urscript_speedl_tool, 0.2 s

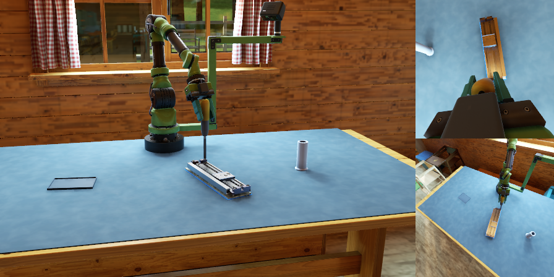R -6 373 1592, 26 86 -44, -87 1 -50, 39. Camera 570, 0 28 96, 100 0 0

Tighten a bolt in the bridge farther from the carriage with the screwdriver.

speedl(in_tool([-0.008, -0.001, 0.011, 0.00, 0.00, 0.00]), a=5)
rq_move(176)
